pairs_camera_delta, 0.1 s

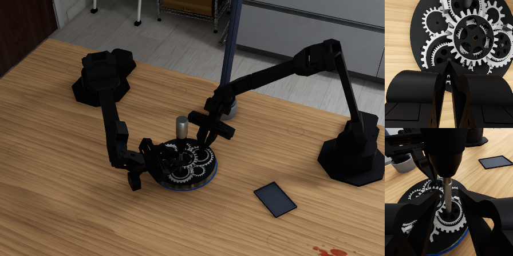R -38 95 1574, 80 5 60, 43 65 -62, 30. L 32 69 1671, -28 86 43, -88 -40 23, 0. Camera 1231, -1 -73 -68

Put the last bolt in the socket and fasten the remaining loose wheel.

R: position x=-1 y=-1 z=+0 rotation rx=+0.0 ry=+7.4 rz=+4.8 | L: rotation rx=-0.1 ry=+0.1 rz=-0.1 grip=-1
